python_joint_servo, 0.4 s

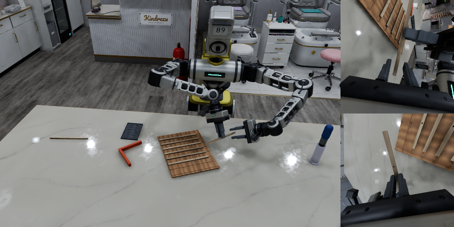R joints 104 17 -103 108 -112 61 -42, 458 52 119, 47 31 -83, -47 -70 -53, 8. L joints 99 52 -118 94 -17 62 -31, 409 115 101, -28 -83 -48, -48 -31 82, 32. Torso joints 289. Base. Camera 1492 -57 940, -82 -12 -57, -15 99 0
right.servo_j([1.817, 0.305, -1.795, 1.892, -1.949, 1.062, -0.735])
right.gripper.move(0.008)
left.servo_j([1.729, 0.900, -2.062, 1.634, -0.304, 1.081, -0.547])
left.gripper.move(0.032)
torso.move(0.289)
base.move(0.000, 0.000, 0.000)

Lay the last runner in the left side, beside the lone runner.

right.gripper.move(0.000)
left.servo_j([1.744, 0.926, -2.057, 1.608, -0.307, 1.137, -0.545])
